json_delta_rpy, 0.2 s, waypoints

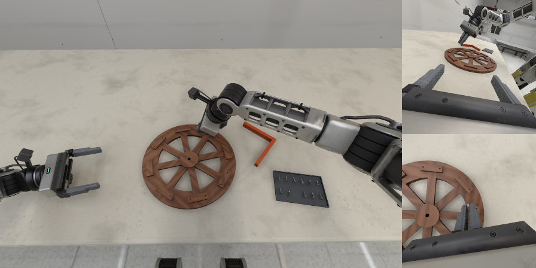R 507 2 64, 31 36 -88, 93 -29 21, 6. L 355 309 65, 27 -96 -11, -96 -27 0, 109. Base. Head 0 53. Camera 114 0 546, 60 0 -80, 0 -100 0

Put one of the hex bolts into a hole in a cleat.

{"right": {"position": {"x": 20.4, "y": 24.2, "z": -10.3}, "rotation": {"roll": 5.6, "pitch": 6.3, "yaw": -6.7}, "grip": 0.00}, "left": {"position": {"x": -0.1, "y": -0.1, "z": -0.1}}, "base": {"forward": -0.1, "left": 0.0, "turn_left": 0.0}, "head": {"pan": -0.1, "tilt": 0.0}}
